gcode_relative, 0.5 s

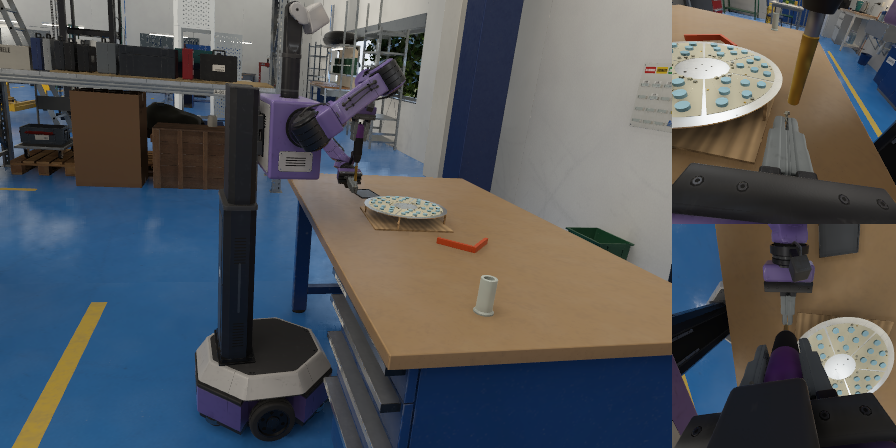R 356 132 279, -4 9 -100, 99 12 -3, 35. L 357 126 78, -8 -95 -30, -100 8 0, 2. Base. Camera -311 -1701 523, 30 91 -29, 95 -29 8

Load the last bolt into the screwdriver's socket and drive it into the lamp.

T1 G91 G1 X0.0 Y0.0 Z0.0 A0.0 B0.0 C0.0 S0.1
T2 G91 G1 X5.5 Y7.4 Z-1.9 A1.8 B-0.3 C1.5 S0.0
